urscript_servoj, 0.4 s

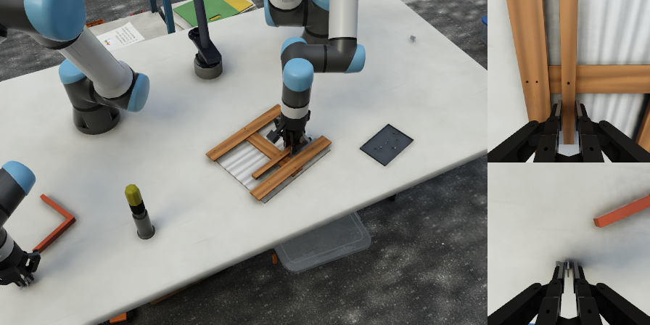R joints -44 25 109 134 90 131, 552 -719 33, 0 0 -100, -8 100 0, 12. L joints 26 20 116 136 90 133, 469 73 43, 1 0 -100, -95 -30 -1, 18. Camera 1210 -422 1073, -56 26 -78, 43 90 -1
servoj([-0.7761, 0.4369, 1.9076, 2.3366, 1.5773, 2.2841]) # right
rq_move(219) # right
servoj([0.4520, 0.3472, 2.0217, 2.3744, 1.5744, 2.3296]) # left
rq_move(203) # left

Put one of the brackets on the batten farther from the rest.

servoj([-0.7759, 0.4381, 1.9070, 2.3364, 1.5774, 2.2843]) # right
rq_move(255) # right
servoj([0.4524, 0.3484, 2.0208, 2.3716, 1.5754, 2.3286]) # left
rq_move(255) # left
